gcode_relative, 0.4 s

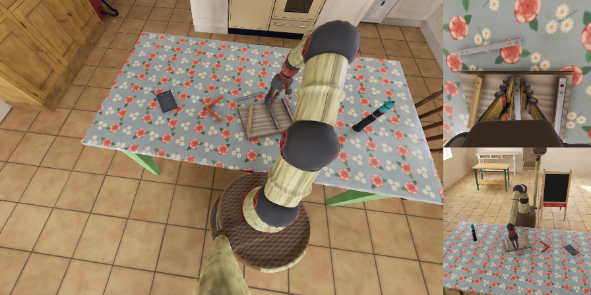R 569 -305 805, 2 18 -98, -9 -98 -18, 17. Base. Camera 34 168 1623, 38 -13 -92, -31 -95 0

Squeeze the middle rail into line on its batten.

G91 G1 X0.0 Y0.0 Z0.0 A0.0 B0.0 C0.0 S8.0
